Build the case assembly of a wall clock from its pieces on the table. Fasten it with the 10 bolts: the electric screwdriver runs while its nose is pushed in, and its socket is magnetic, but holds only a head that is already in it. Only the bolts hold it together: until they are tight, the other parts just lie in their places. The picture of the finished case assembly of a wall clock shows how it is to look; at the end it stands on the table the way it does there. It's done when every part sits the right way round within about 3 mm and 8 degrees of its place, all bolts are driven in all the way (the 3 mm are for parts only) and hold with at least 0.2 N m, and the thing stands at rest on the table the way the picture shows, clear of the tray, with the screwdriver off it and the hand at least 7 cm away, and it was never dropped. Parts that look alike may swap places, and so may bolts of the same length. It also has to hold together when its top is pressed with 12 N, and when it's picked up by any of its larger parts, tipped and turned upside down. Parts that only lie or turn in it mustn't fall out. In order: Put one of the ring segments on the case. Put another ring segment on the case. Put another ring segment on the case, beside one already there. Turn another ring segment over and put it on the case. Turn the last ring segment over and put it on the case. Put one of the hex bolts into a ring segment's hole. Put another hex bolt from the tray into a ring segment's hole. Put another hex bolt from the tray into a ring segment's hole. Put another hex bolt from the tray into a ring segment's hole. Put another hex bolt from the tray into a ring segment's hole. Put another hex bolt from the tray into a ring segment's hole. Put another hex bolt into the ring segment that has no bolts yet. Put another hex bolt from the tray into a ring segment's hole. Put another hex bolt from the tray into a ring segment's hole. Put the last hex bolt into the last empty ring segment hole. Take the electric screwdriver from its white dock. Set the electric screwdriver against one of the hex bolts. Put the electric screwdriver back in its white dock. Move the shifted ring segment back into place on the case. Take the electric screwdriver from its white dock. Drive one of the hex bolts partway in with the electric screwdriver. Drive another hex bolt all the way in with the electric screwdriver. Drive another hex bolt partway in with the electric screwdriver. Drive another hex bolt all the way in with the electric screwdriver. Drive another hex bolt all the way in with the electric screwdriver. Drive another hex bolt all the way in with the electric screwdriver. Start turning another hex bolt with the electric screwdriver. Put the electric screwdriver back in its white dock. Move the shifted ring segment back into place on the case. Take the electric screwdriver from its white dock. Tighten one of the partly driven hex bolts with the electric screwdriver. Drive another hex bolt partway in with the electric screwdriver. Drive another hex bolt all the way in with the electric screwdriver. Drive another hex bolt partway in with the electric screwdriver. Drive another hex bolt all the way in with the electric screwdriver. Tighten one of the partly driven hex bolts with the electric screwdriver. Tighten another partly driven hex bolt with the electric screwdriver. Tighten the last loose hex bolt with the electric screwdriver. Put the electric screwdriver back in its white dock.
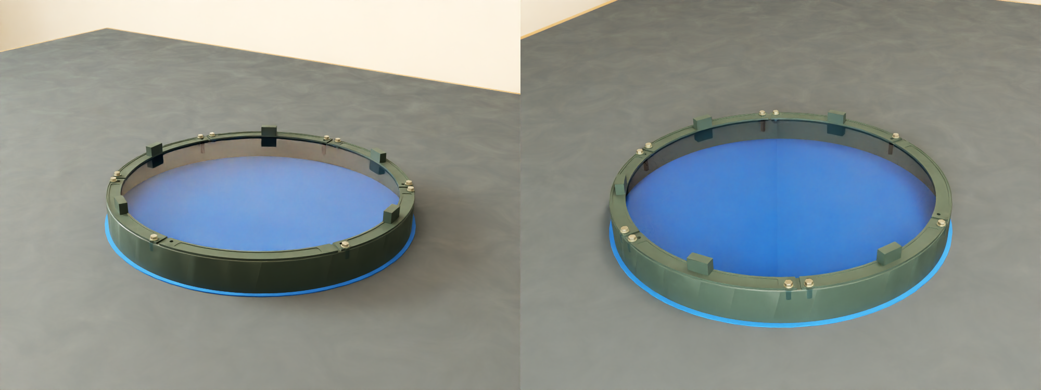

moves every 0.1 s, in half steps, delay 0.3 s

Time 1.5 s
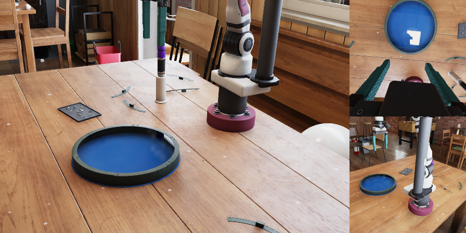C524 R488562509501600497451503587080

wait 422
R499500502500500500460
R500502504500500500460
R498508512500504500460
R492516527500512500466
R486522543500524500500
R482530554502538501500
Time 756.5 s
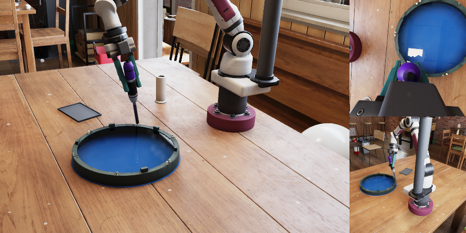C524 R471604531534593486417523449030

R501502498
R502496496
R501490494
R501490494
R498490499
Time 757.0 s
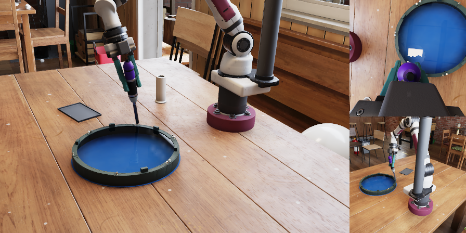C524 R471604531534593486417523449030

hold
hold
hold
hold
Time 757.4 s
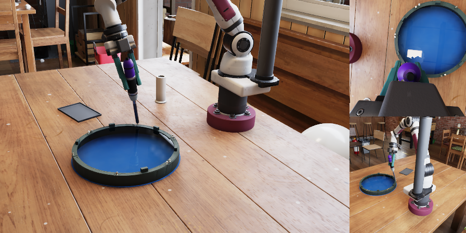C524 R471602530534593485417522449030

hold
hold
hold
hold
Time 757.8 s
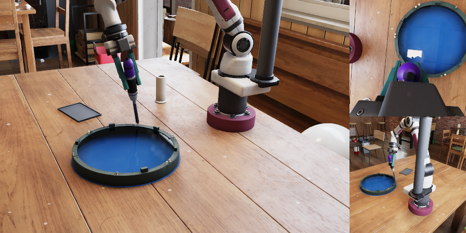C524 R471602530534593485417522449030

hold
hold
hold
hold
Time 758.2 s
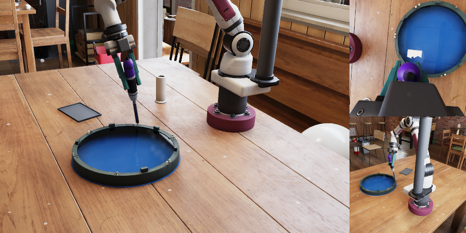C524 R471602530534593485417522449030

hold
hold
hold
hold
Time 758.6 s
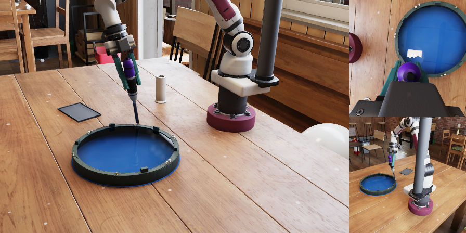C524 R471602530534593485417522449030

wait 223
R501498503
R505494507495500502500
R511490513487500507500
R515488519483500511500
R514486521478500511500
R512486520479500509500
R511490517485500506500
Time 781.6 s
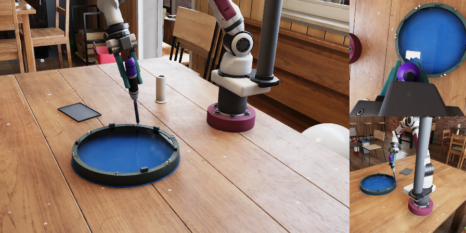C524 R472601531532593480416517448030

R507494513494498503500
R505496507
R503496504500500500500
hold
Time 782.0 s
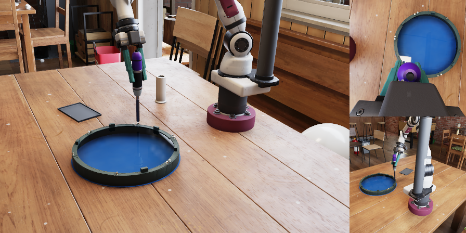C524 R475599535525591467415503447030

hold
hold
hold
hold
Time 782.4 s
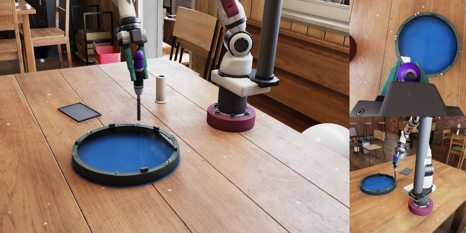C524 R476599536524591466416503446030

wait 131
R498500504496500498500
R496500512494500499500
R494502519491500500500
R495504522488500498500
R495506522488500496500
R494508519492500498500
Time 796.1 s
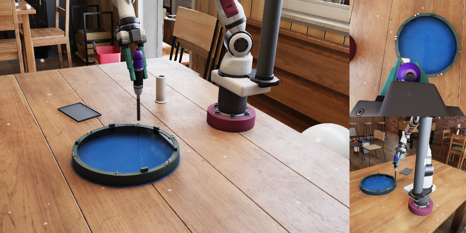C524 R475599538525589463416501446030

R497508514494500499500
R499504506
R499504502
R500506500
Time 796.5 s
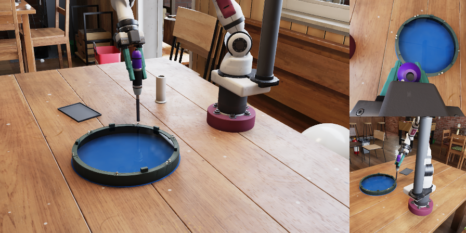C524 R474601542527586456416499446030

R500508500
R500508500
R501510503498500499500
R500508504
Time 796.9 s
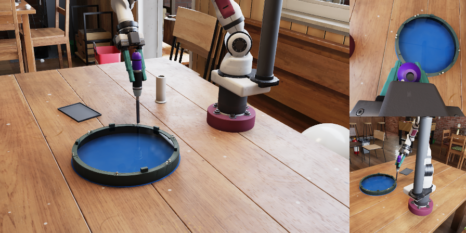C524 R474602542527585455416498446030

R501506503498500499500
R501504503496500498500
hold
hold
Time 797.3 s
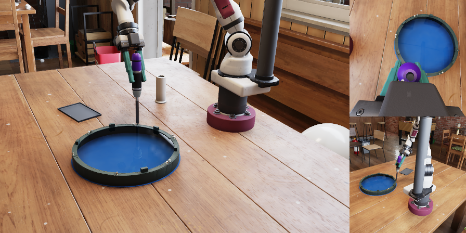C524 R474603543527584453416497447030

R501504494503500499500
R502504488508500502500
R504504484512500502500
R505502482512500502500
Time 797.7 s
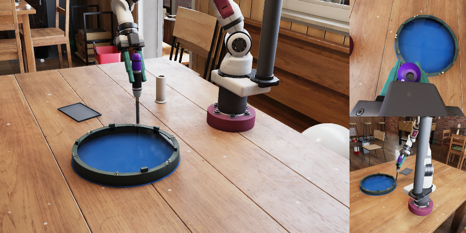C524 R474603543527584453415497447030

R505504482512500502500
R504504484512500502500
R504504488508500502500
R501506494504500500500
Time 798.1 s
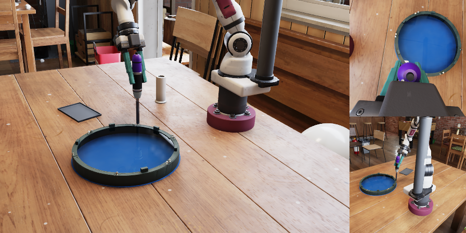C524 R474603540525588460415500447030

hold
hold
hold
hold
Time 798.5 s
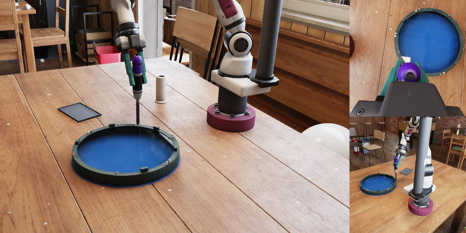C524 R475603538525590466416503447030

hold
hold
hold
hold
